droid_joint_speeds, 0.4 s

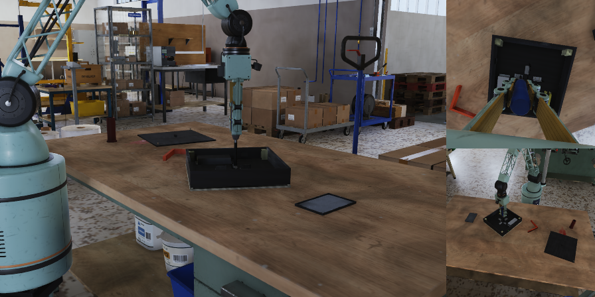R joints 64 28 111 0 41 9, 332 -614 162, 0 0 -100, -96 -28 0, 31. Torso joints 5. Base. Camera -1141 -808 419, 96 15 -22, 16 -99 0

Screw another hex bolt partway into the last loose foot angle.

[0.00, 0.00, 0.01, 0.00, 0.00, 0.00, 0.88, 0.000, 0.000, 0.000, 0.000]
